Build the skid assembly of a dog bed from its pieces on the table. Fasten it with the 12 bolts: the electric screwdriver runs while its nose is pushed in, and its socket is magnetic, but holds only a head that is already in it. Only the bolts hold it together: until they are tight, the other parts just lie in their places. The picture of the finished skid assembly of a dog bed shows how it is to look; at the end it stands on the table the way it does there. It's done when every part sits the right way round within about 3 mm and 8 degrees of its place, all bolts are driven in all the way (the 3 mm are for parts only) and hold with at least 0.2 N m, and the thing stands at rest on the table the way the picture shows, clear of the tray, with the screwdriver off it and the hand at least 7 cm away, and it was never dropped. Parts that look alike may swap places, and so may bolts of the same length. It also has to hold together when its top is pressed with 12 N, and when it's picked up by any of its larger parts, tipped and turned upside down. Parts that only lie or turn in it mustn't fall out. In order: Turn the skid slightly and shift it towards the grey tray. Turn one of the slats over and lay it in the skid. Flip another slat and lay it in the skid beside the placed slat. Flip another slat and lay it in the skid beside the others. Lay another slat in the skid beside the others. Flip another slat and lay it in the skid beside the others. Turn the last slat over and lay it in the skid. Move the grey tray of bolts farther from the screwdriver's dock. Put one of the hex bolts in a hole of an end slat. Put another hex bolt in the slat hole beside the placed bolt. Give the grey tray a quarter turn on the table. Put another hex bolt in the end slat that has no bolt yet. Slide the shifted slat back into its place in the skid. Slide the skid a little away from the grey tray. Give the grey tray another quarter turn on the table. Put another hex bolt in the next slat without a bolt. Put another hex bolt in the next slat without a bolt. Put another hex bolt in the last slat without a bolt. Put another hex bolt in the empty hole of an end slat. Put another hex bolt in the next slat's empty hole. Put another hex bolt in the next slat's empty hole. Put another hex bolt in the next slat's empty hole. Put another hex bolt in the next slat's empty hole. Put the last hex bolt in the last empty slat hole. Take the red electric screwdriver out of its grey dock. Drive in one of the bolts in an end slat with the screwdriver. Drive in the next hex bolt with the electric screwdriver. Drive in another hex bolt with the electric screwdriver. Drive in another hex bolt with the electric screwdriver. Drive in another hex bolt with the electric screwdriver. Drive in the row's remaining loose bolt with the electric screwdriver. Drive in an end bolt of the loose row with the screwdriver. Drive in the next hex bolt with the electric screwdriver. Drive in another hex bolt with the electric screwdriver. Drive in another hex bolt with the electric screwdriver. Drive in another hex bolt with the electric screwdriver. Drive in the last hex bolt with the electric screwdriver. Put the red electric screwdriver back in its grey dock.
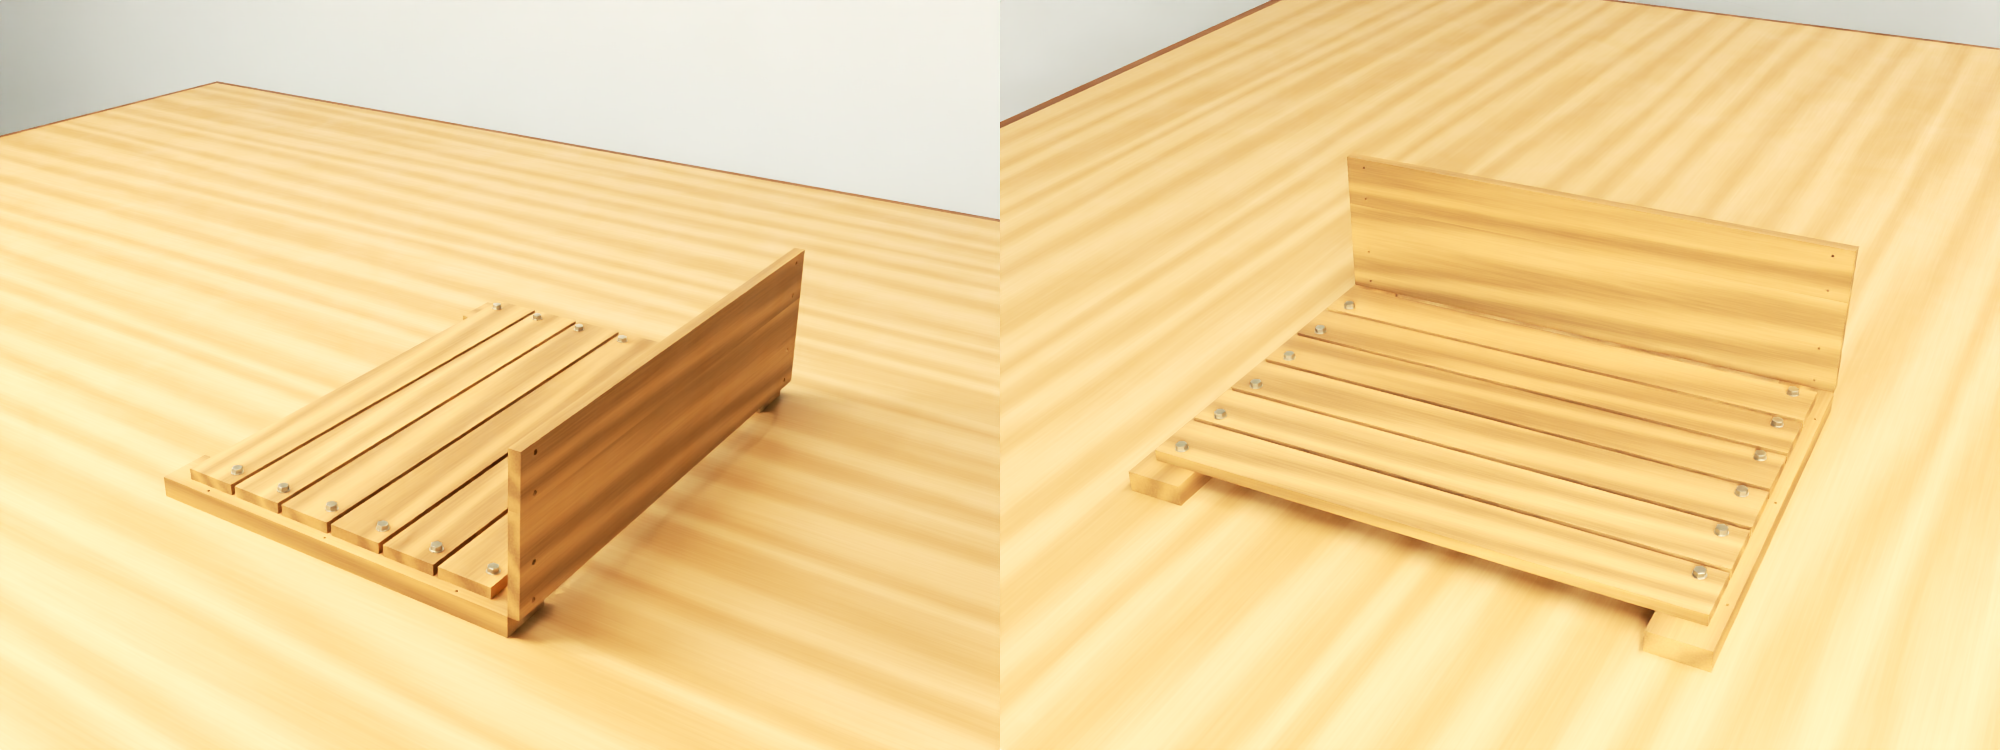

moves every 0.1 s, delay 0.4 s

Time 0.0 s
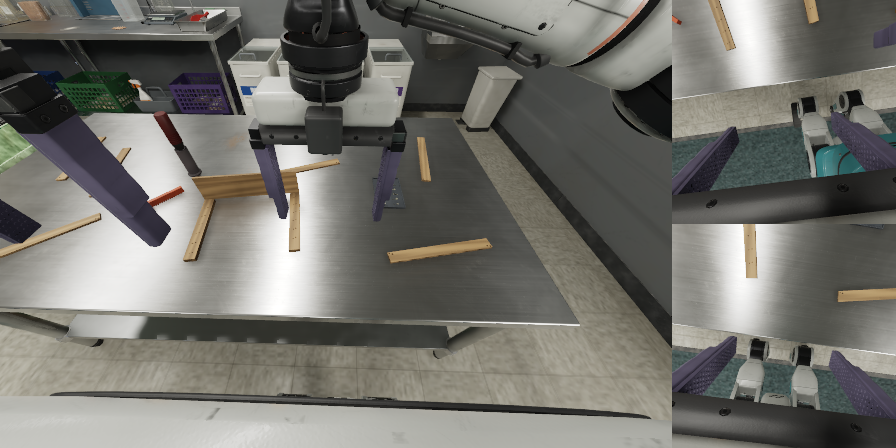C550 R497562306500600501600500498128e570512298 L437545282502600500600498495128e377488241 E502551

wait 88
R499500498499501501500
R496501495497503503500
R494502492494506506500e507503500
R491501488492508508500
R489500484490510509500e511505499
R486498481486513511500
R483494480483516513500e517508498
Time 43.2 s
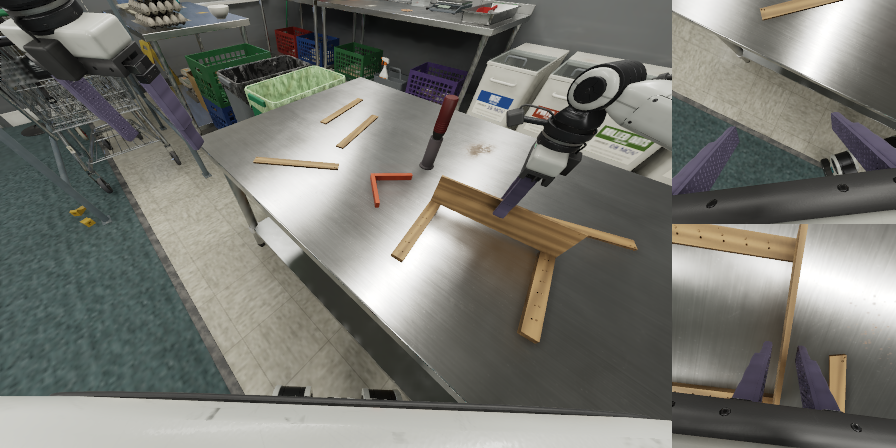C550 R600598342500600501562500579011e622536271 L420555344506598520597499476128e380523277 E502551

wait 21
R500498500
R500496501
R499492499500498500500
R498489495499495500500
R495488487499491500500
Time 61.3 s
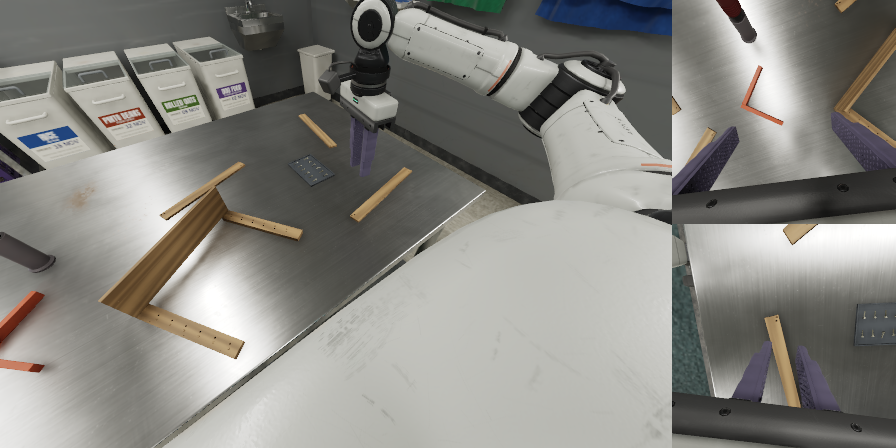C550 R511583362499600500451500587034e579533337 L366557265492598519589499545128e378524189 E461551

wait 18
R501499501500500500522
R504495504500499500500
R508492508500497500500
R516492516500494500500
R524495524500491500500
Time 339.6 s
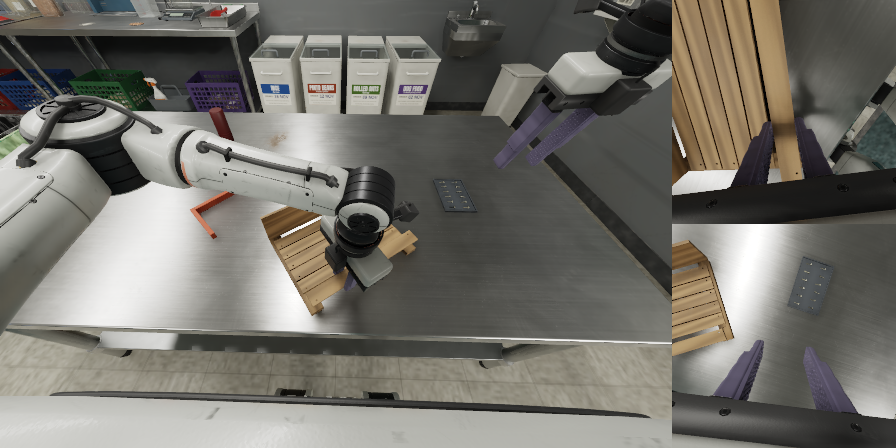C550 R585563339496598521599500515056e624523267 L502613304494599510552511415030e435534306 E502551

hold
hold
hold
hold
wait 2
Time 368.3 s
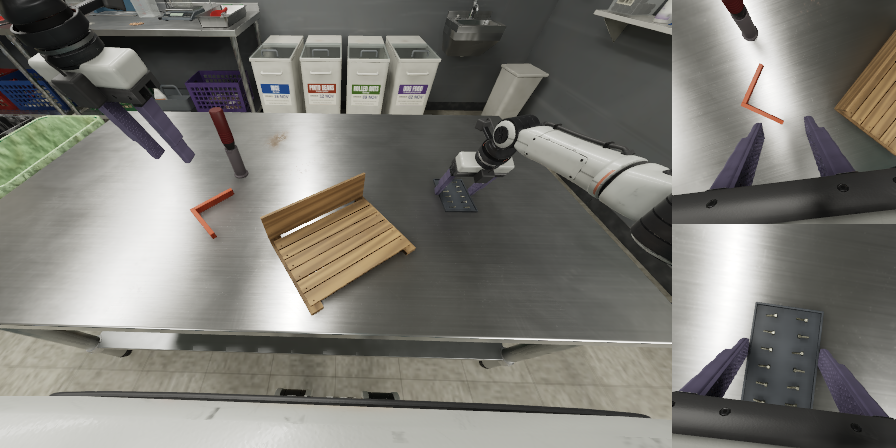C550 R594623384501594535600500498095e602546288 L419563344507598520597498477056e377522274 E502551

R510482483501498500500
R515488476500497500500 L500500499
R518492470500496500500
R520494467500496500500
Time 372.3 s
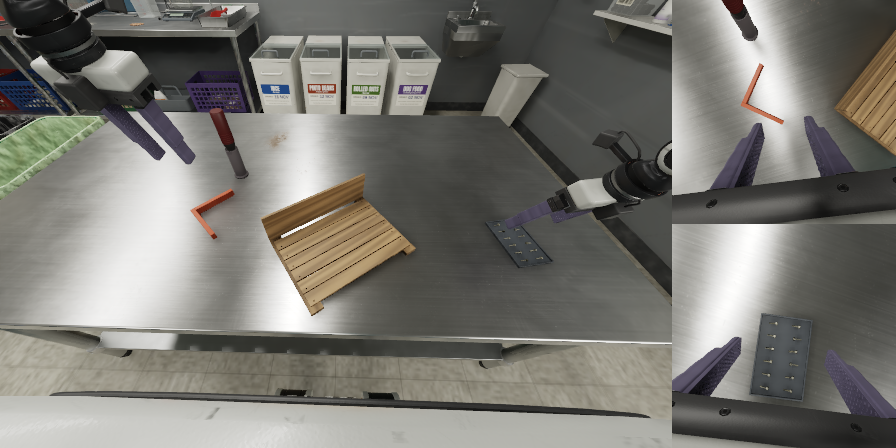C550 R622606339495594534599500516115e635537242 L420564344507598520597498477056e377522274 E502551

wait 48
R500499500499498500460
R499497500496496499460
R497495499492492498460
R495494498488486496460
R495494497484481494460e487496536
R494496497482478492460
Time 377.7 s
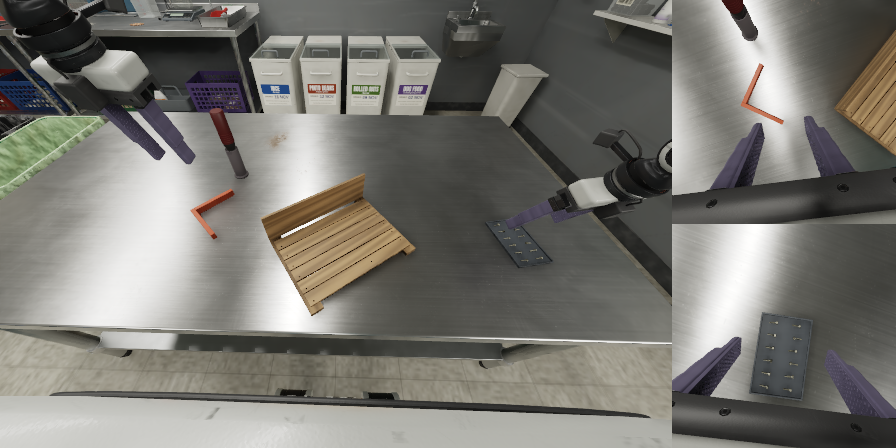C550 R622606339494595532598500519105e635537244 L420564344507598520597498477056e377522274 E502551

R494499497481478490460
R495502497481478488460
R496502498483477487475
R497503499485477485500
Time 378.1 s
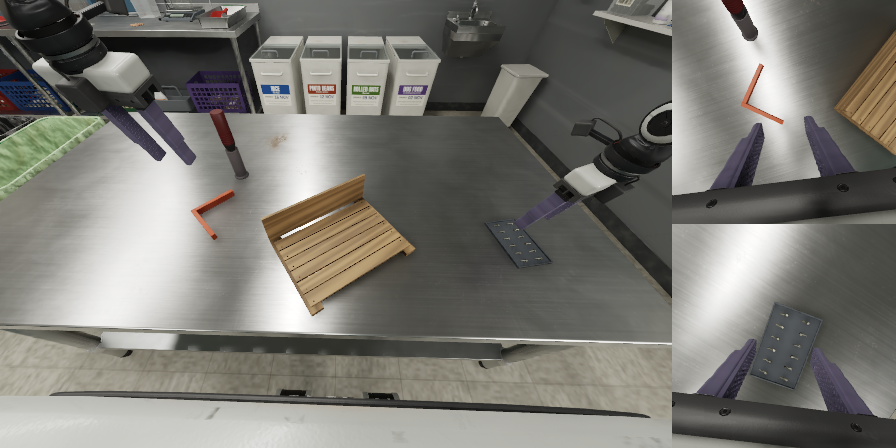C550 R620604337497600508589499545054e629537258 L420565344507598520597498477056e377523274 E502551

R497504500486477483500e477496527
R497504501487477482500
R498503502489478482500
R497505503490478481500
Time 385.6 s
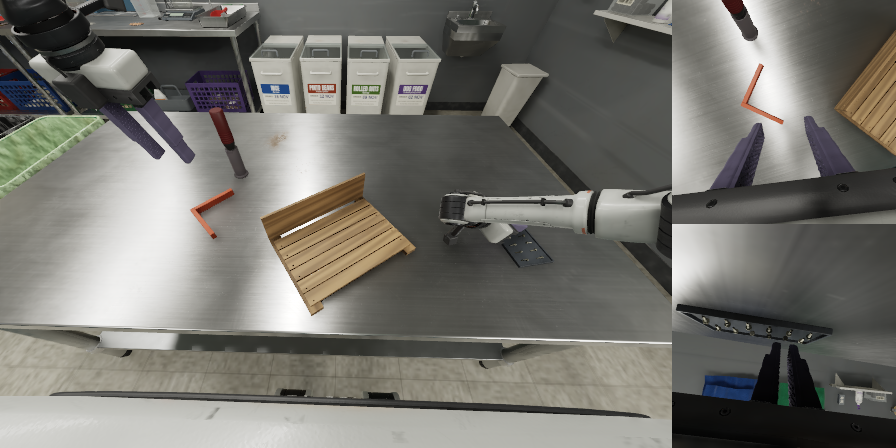C550 R628617347589543518480501598010e604545287 L420564344507598520597498477056e377522274 E502551

hold
hold
hold
hold
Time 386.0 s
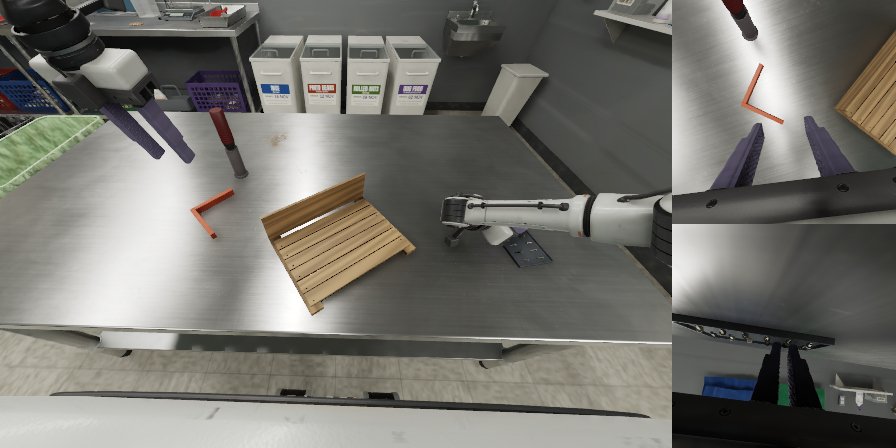C550 R629619347589543518480501598010e604546287 L420564344507598520597498477056e377522274 E502551

R499501500
hold
R500502500
hold
R500503500
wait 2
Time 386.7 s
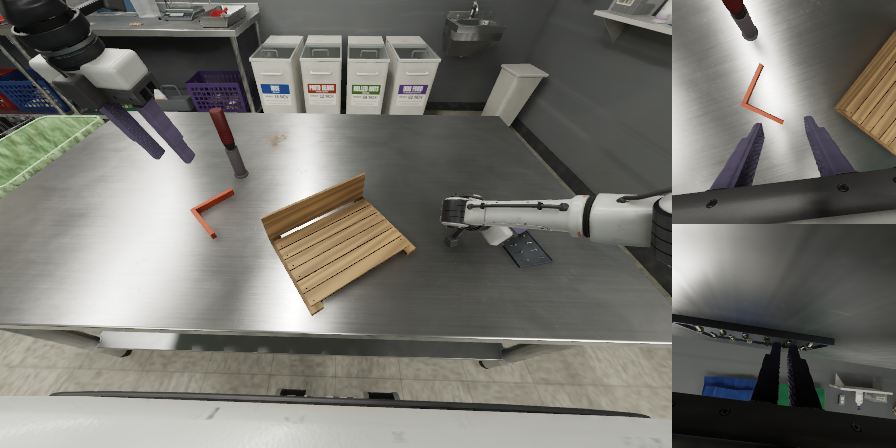C550 R628619347589543518480501598010e604546287 L420564344507598520597498477056e377522274 E502551

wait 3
R501502500
hold
R501501500
hold
hold
R500502500500500500489
hold
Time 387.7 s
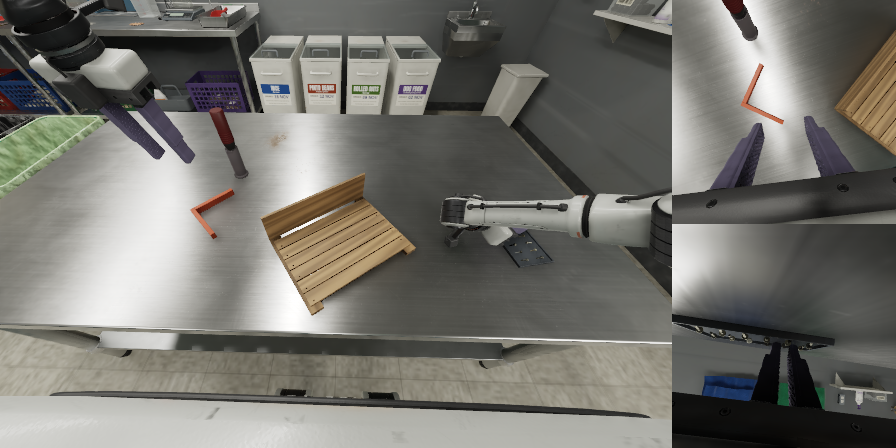C550 R629619347589543518480501598010e604546287 L420564344507598520597498477056e377522274 E502551

hold
hold
hold
hold
hold
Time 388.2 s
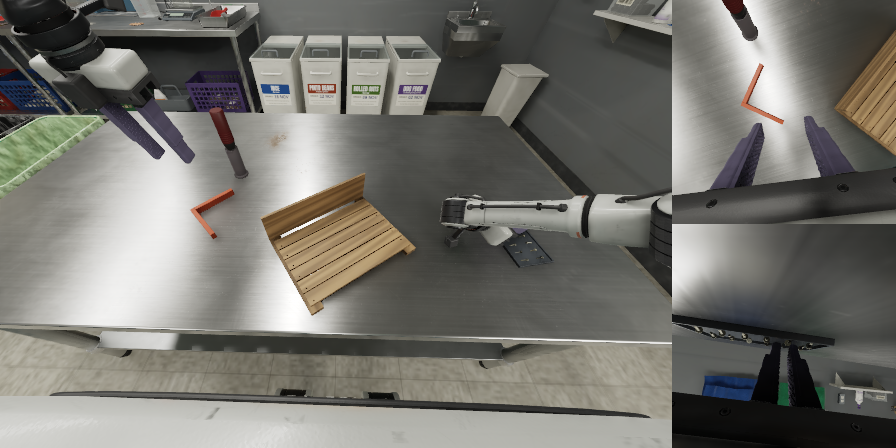C550 R629619347589542518480501598010e603546287 L420564344507598520597498477056e377522274 E502551

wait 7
R500500499
R499496499500500502500
R493490499499500503500
R484485499499500505500e502485501
R473484498498500508500
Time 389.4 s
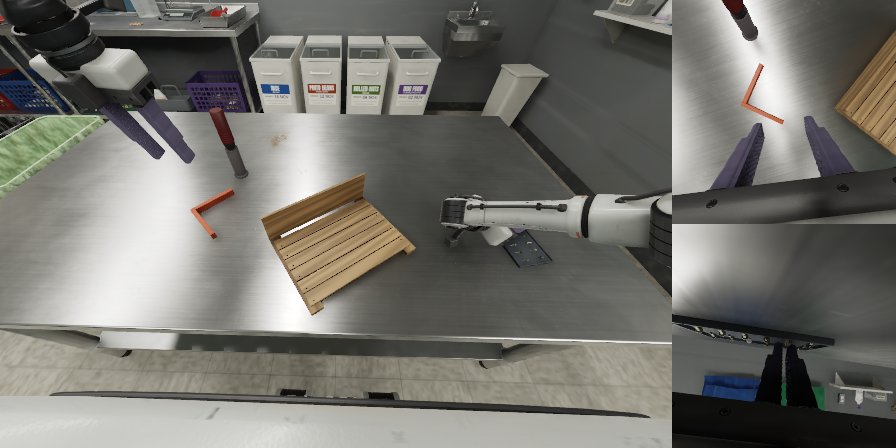C550 R628619347589542518480501598006e604546287 L420564344507598520597498477056e377522274 E502551

R461485496497500512500
R453487495497500514500
R450490495497500514500
R448494495497500514500
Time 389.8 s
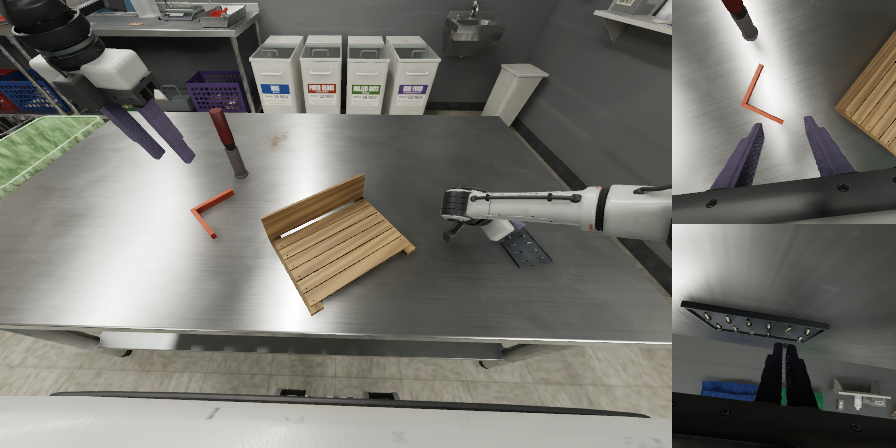C550 R621614346585550518479501598006e605541287 L420564344507598520597498477056e377522274 E502551

R448495495497500514500e488494508
R448495495497500513500
R448497495497500513500
R448498494496500513500
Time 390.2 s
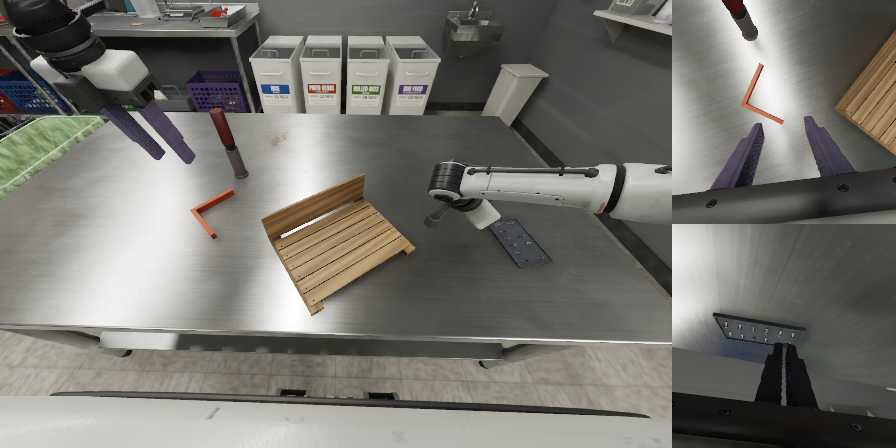C550 R599610344572568516479500598006e603537288 L420564344507598520597498477056e377522274 E502551

R448497494497500513500
R447497495497500513500e483498509
R447496496497499513500
R446496496497499512500
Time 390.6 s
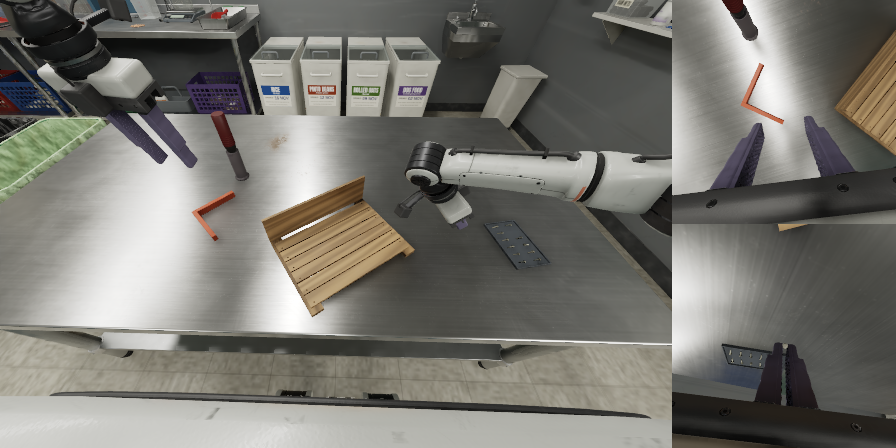C550 R576610342557581512478501598006e597538292 L419566344507598520597498477056e377523273 E502551

R446497495497500512500
R446499495497500513500
R447499495498500513500
R447498495498500513500e480502506
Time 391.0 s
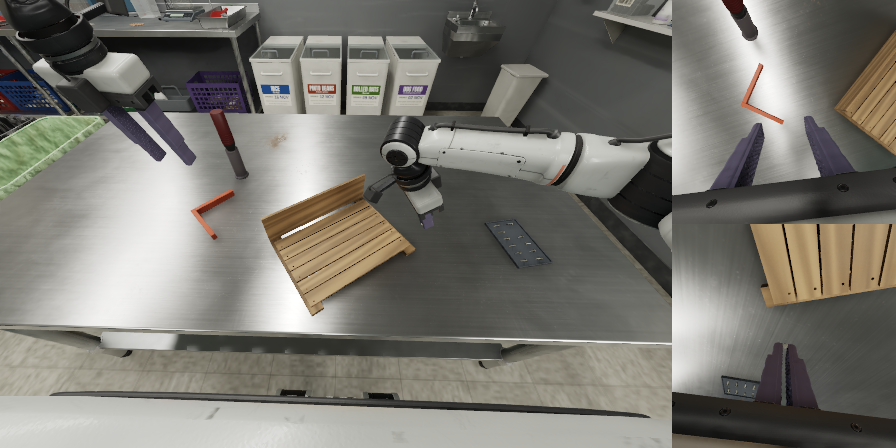C550 R552607340540591509477501597006e588537296 L420565344507598520597498477056e377523274 E502551

R446499496497499513500
R446499496497499512500
R446499494498500513500
R446499494498500513500
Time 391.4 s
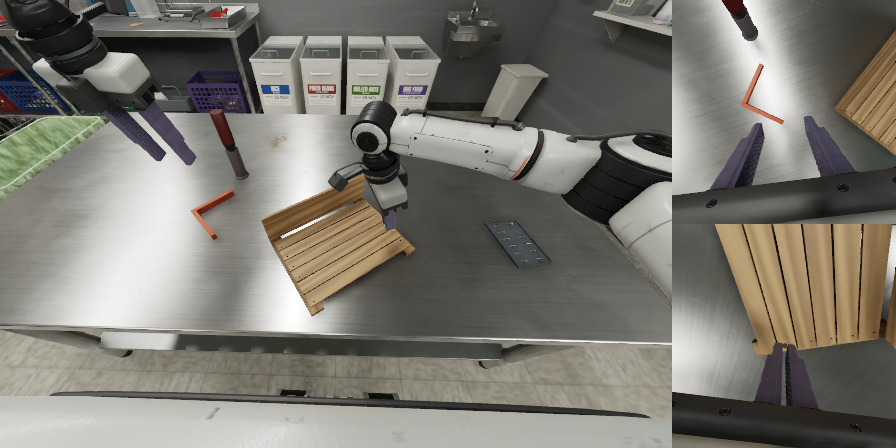C550 R528606337522597505477500597006e579538300 L420564344507598520597498477056e377522274 E502551

R447500494497499513500
R446501494497499513500e477506501
R446502494497500514500 Le499496499
R449503495498500513500
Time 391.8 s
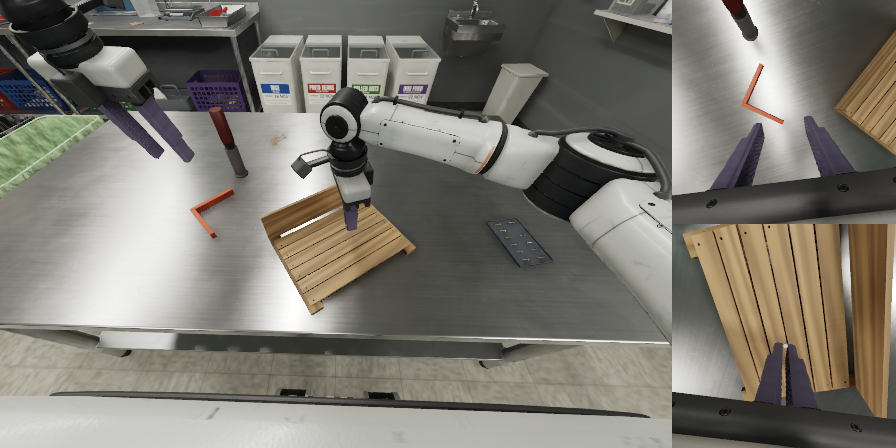C550 R504605335503600500477500597006e568541301 L419563344507598520597498477056e377522274 E502551

R454505495498500511500
R462507496498500509500
R474506498499499506500
R486505499500500503500
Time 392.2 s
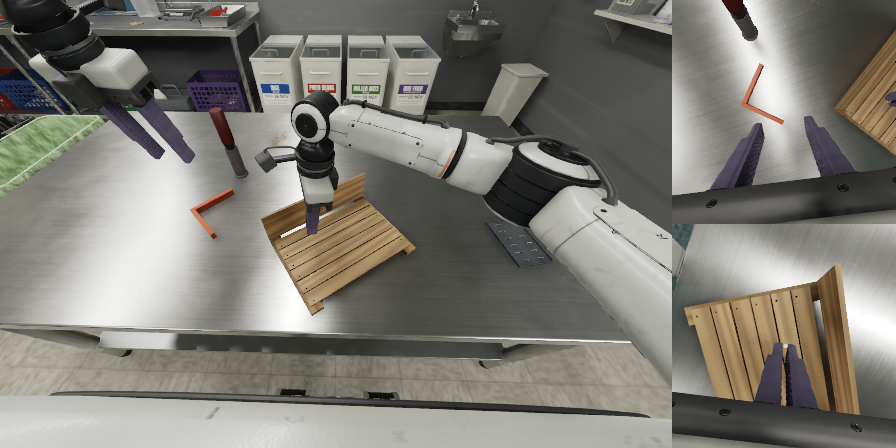C550 R480608333484599495476501597006e557545301 L420564344507598520597498477056e377522274 E502551

R495502500
hold
R500500500
hold
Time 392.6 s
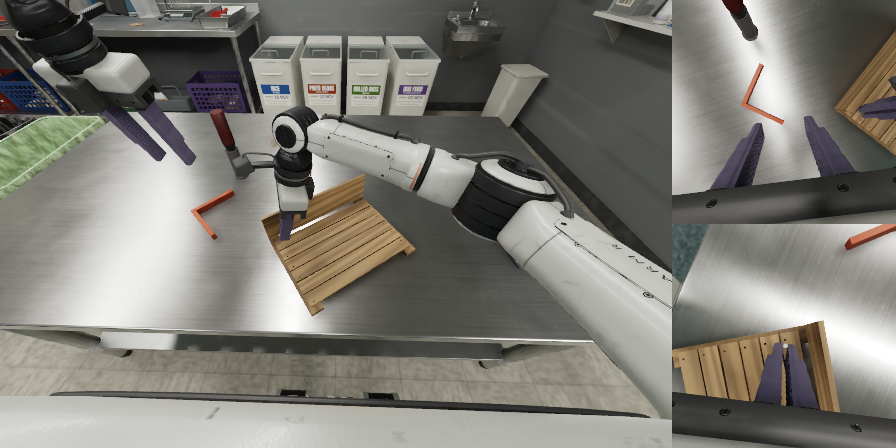C550 R468610331475597493475500597006e550548300 L420565344507598520597498477056e377522274 E502551

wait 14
R500504500
R500510499
R500515499
R500516500
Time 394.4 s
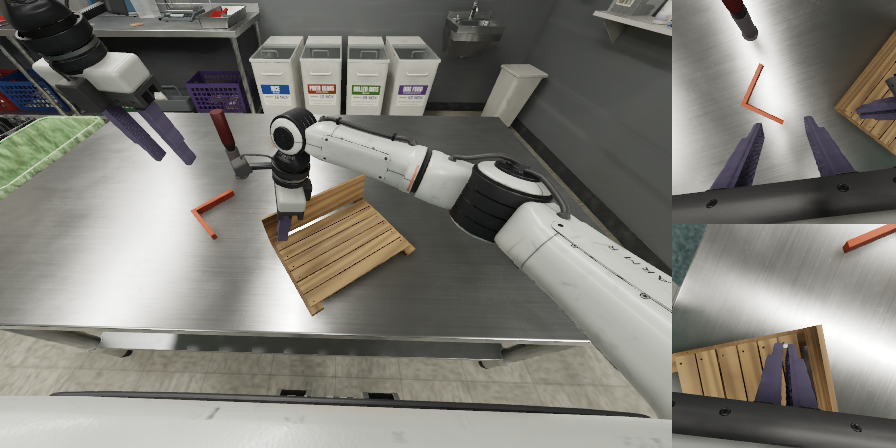C550 R468610331475596493476500597006e550548300 L420565344507598520597498477056e377522274 E502551

R500514500
R500511500
R500506501
R500502502
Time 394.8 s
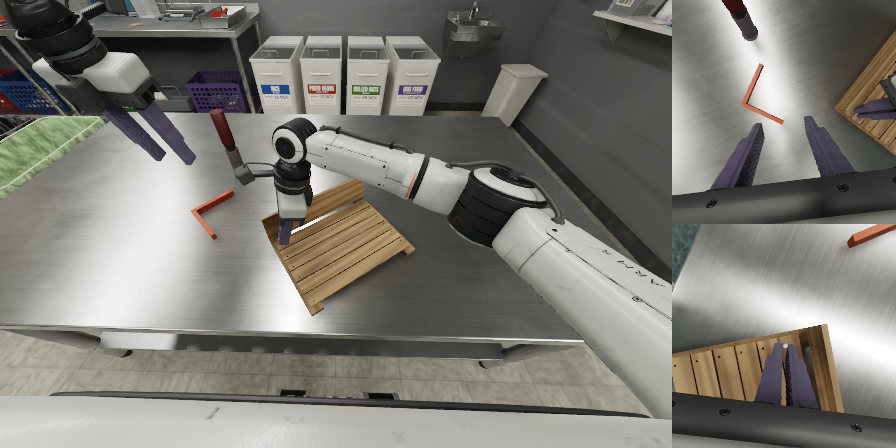C550 R468616331475596493476500597006e549551299 L420565344507598520597498477056e377522274 E502551

hold
R499500500
R498500499
R499500499
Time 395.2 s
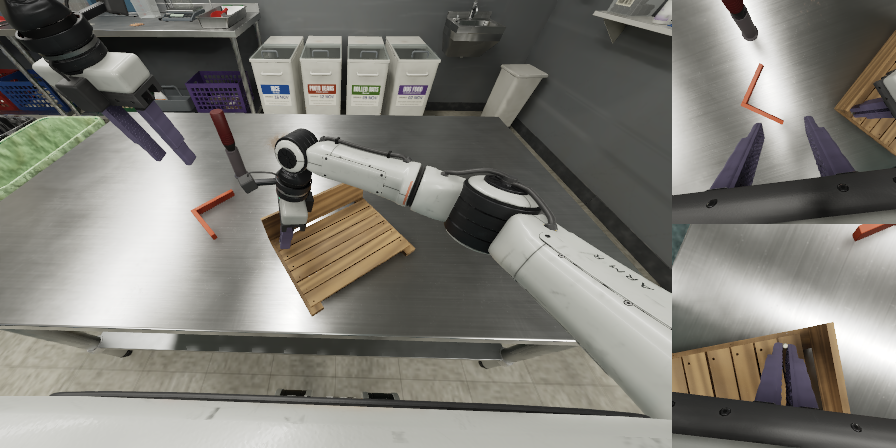C550 R468619331475597493475500597006e549553299 L420565344507598520597498477056e377522274 E502551

R500500499
R501500499
R502500499
R502501500
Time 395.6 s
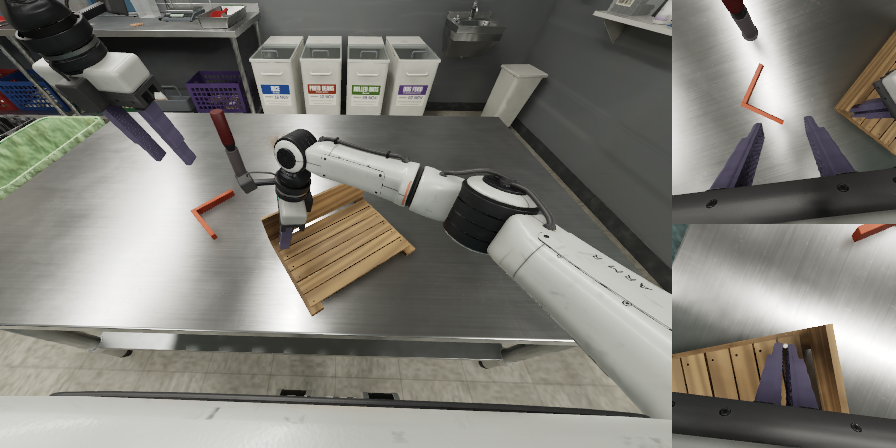C550 R467619331475597493475500597006e549553299 L420565344507598520597498477056e377522274 E502551

R502501501
R501500502
hold
R499501501
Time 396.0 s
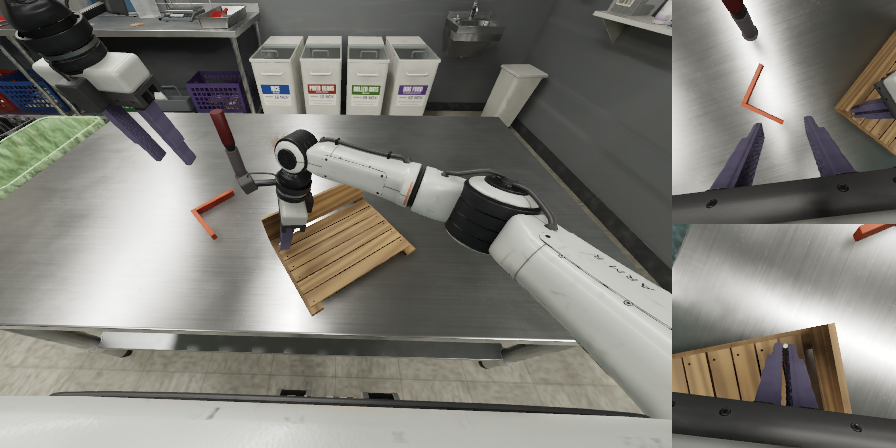C550 R468619331475596494476500597006e549553299 L420565344507598520597498477056e377522274 E502551

R498501501
R498502499
R499503499
hold
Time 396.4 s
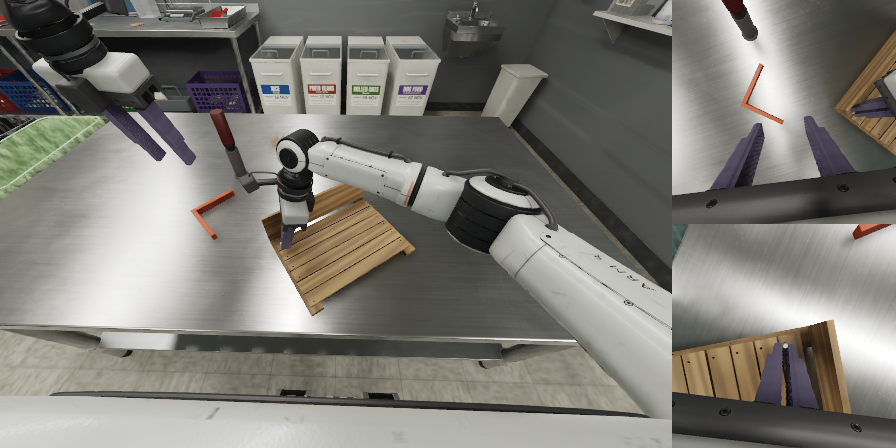C550 R468619331475596493476500597006e549553299 L420565344507598520597498477056e377522274 E502551

hold
hold
hold
hold
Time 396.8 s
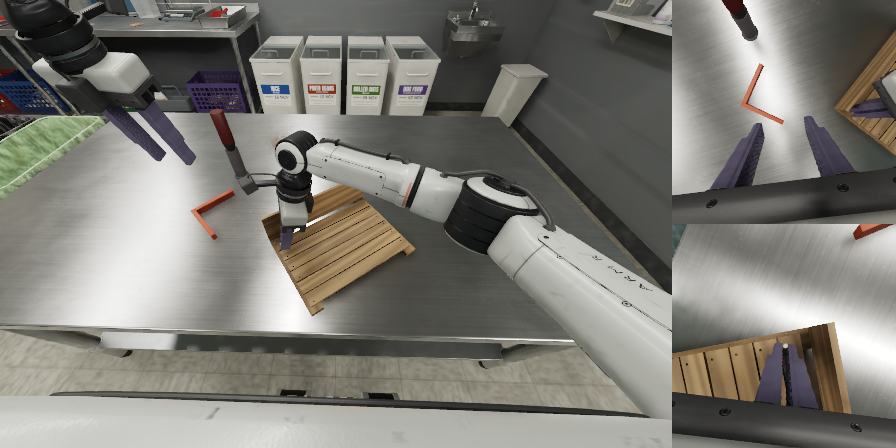C550 R468620331475597493476500597006e549553299 L420565344507598520597498477056e377522274 E502551

hold
hold
R500500499500500500515
R500500500500500500505
hold
R500500500
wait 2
R500498500
R500495500
R503491500500500499500
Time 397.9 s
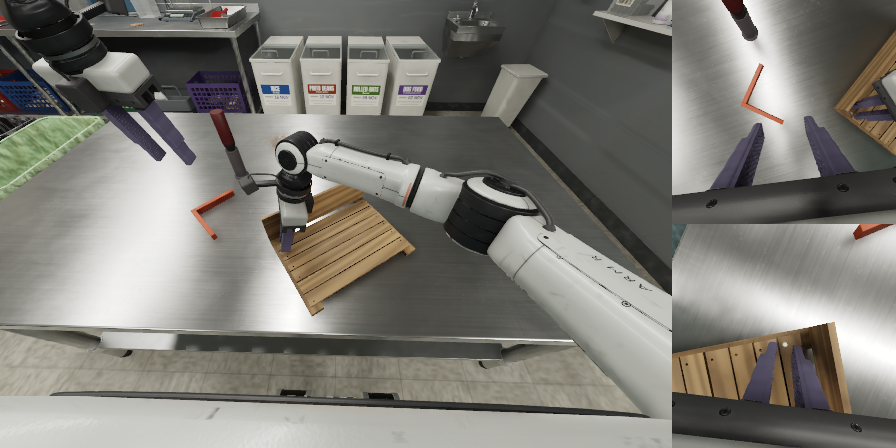C550 R468620331475597493475500597011e549553299 L420565344507598520597498477056e377522274 E502551

R511486500501500496500
R522484501502500493500
R535486502503501489500
R546490502503502486500e517483505
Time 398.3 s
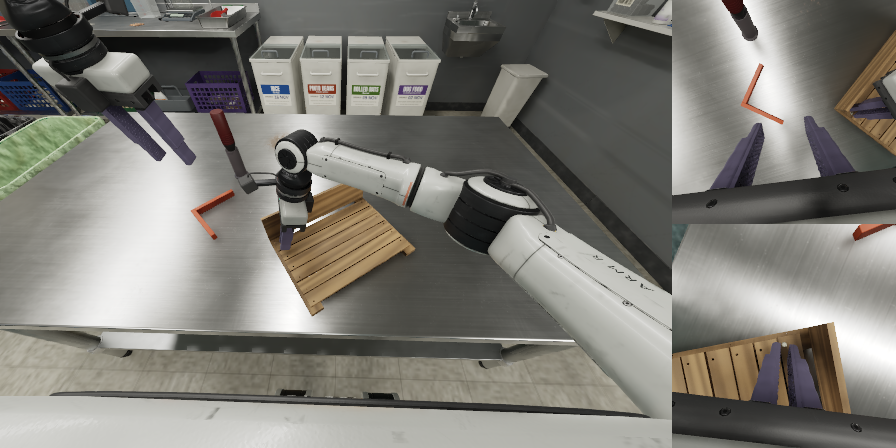C550 R468618331475597493476500597011e549552299 L420565344507598520597498477056e377522274 E502551

R551494501503502484500
R554496501503502484500
R555497502503502484500
R555498502502501484500
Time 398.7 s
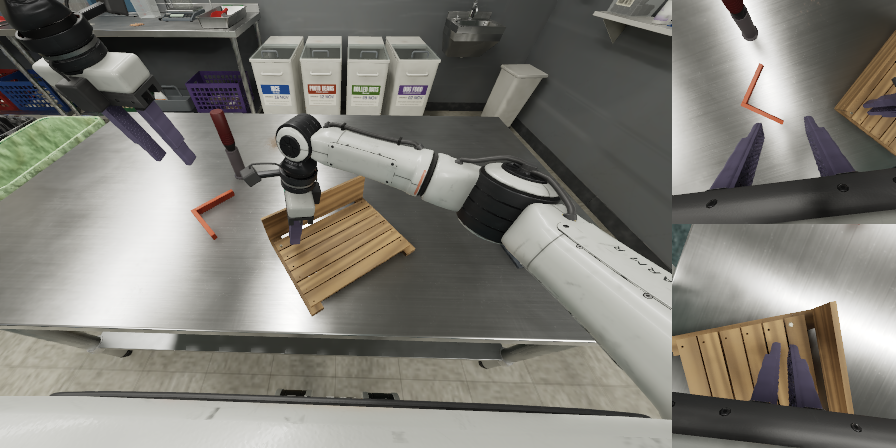C550 R480612332487599497477500597011e556546301 L420565344507598520597498477056e377522274 E502551

R555499501502501485500e520490500
R556499501502502485500
R556499502502502485500
R555499502502502485500e519485498
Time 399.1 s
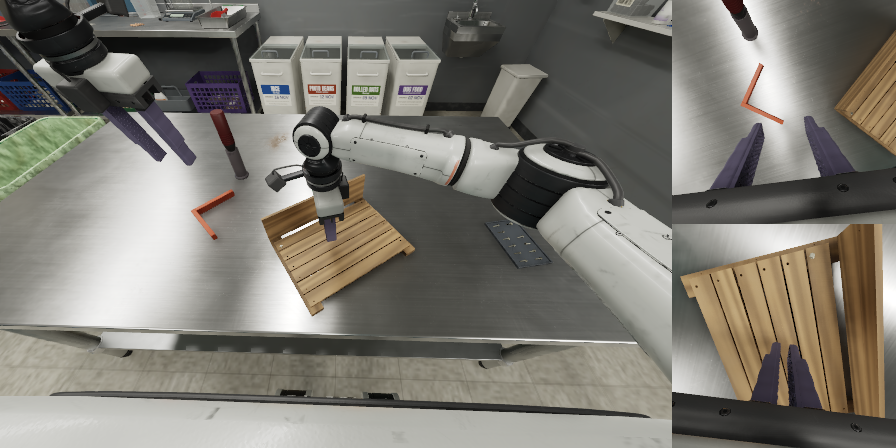C550 R504610332511599503480500598011e565542301 L419565344507598520597498477056e377523273 E502551

R555500501502502485500e518481497 Le500499500
R555500501502501486500e516480496
R555501501502501486500 Le499497499
R554502501502502486500e515493495
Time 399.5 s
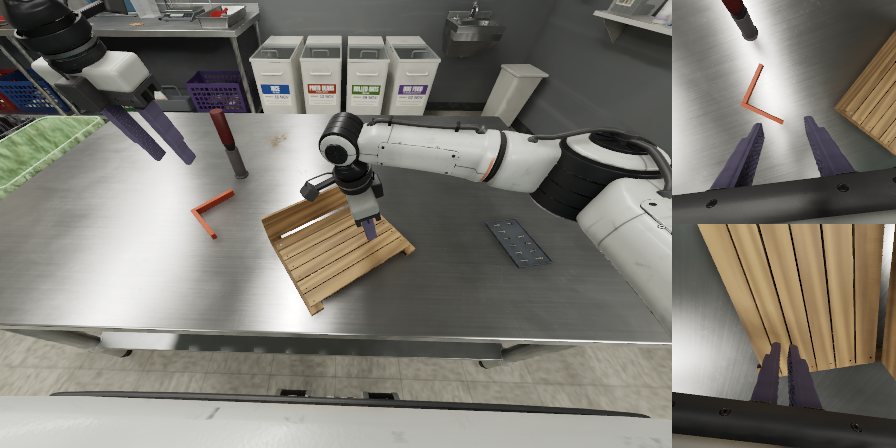C550 R528609333533594506482500598011e575536300 L419564344507598520597498477056e377523274 E502551

R554501501502502486500 Le501503501
R553498502502502486500
R553500501502502486500
R554504501501502485500
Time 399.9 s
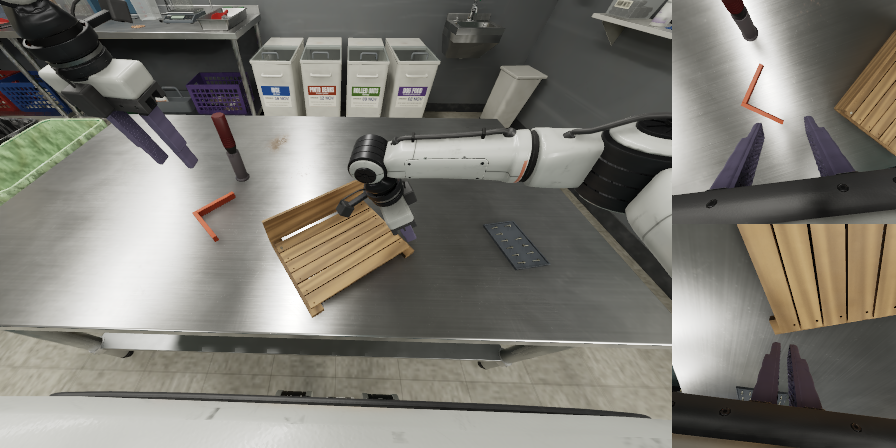C550 R553610333552585508484500599011e583531299 L419565344507598520597498477056e377524274 E502551

R553502501501501485500
R553503500502501486500
R552504501502502486500
R549506501502502486500
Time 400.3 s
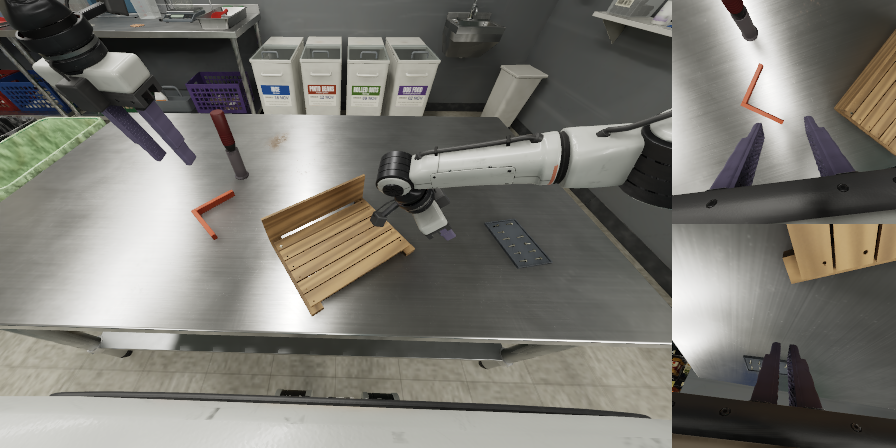C550 R577610334569572508487501599011e590530296 L420565344507598520597498477056e377522274 E502551

R543509501501501487500
R536511500501501490500
R524510500501500494500
R513507500
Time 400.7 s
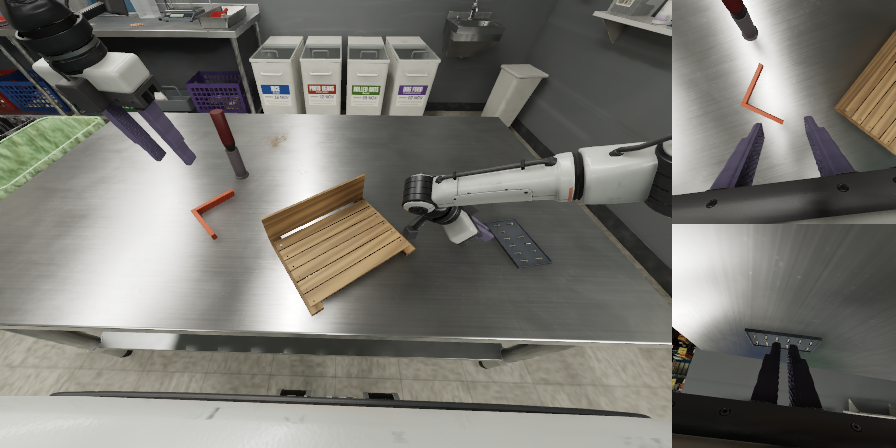C550 R600611334583554508490501600011e595534294 L419564344507598520597498477056e377522273 E502551

R505503500500500499500
R501501500
hold
hold
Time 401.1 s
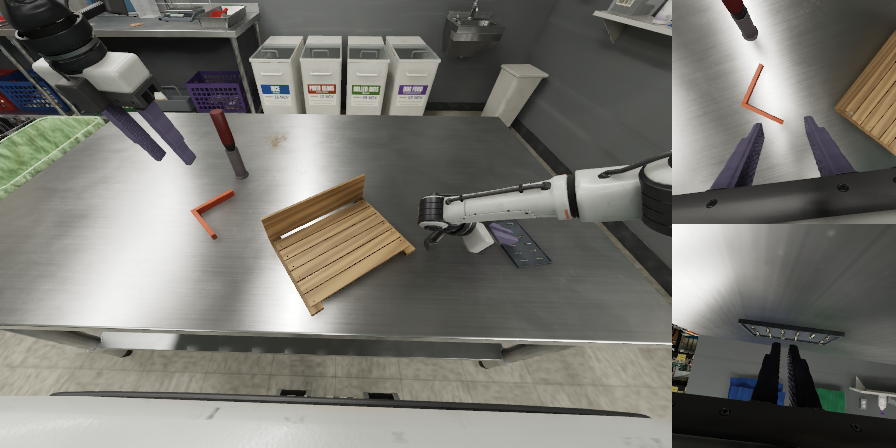C550 R614615334590543507491501600011e596538293 L419564344507598520597498477056e377522273 E502551

hold
hold
hold
hold
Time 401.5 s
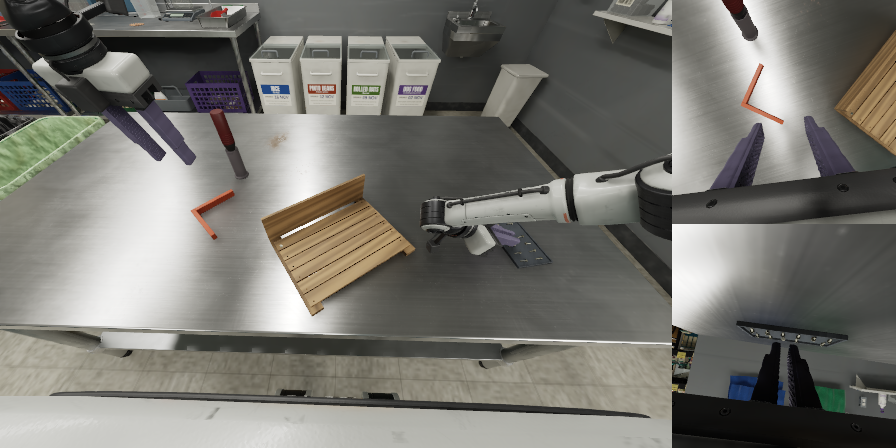C550 R615616334590543507491501600011e596538293 L419565344507598520597498477056e377522273 E502551

hold
hold
hold
hold
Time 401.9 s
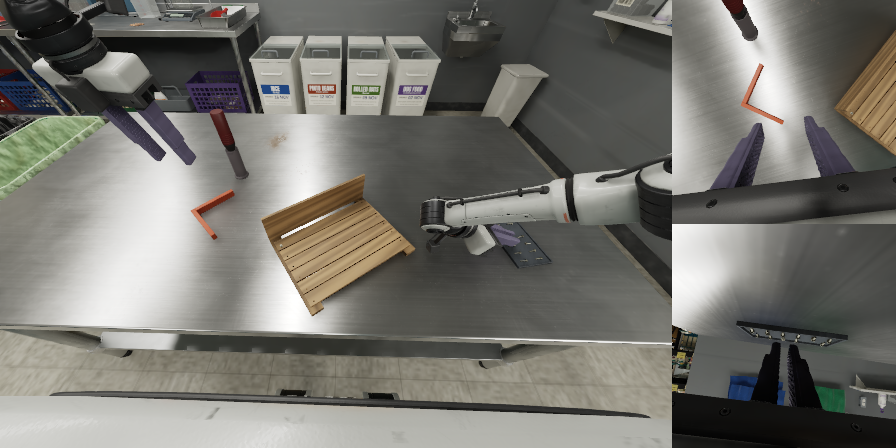C550 R615616334590543507491501600011e596538293 L420565344507598520597498477056e377522273 E502551

hold
hold
hold
hold
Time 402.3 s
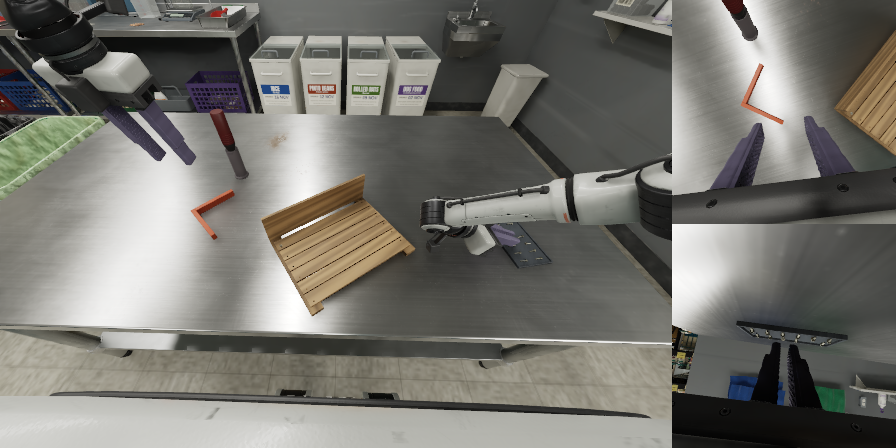C550 R615616334590543507491501600011e596538293 L420565344507598520597498477056e377522273 E502551

hold
hold
hold
hold
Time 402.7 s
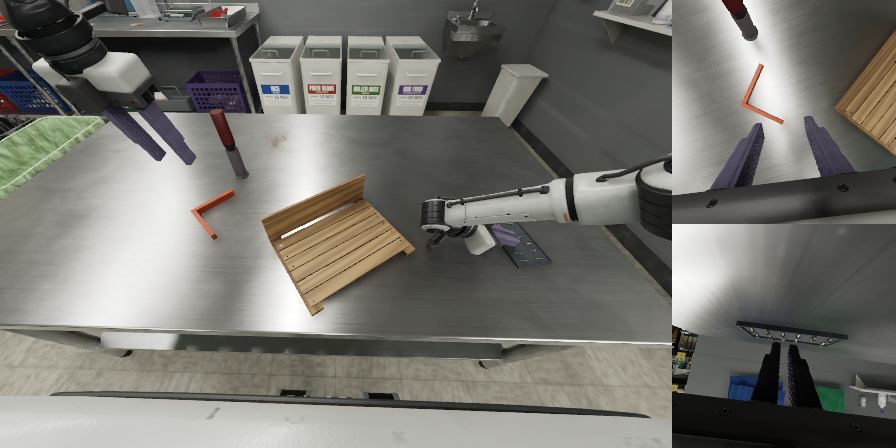C550 R615616334590543507491501600011e596538293 L420565344507598520597498477056e377522273 E502551

hold
hold
hold
hold
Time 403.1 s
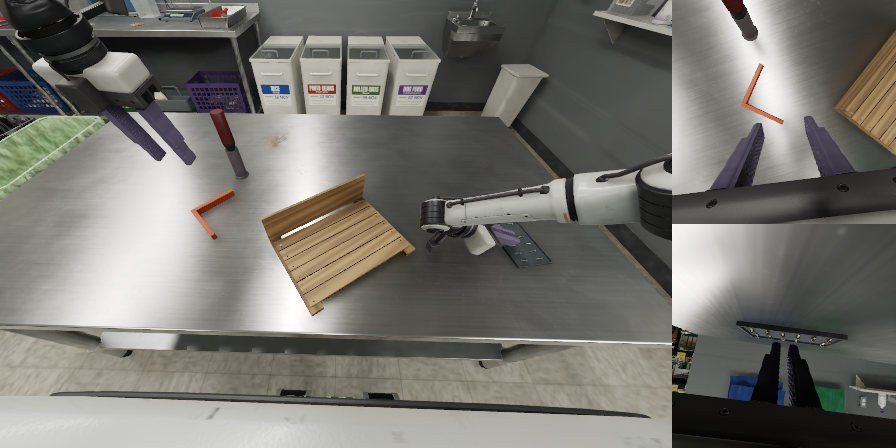C550 R615616334590543507491501600011e596538293 L420565344507598520597498477056e377522273 E502551

hold
hold
hold
hold
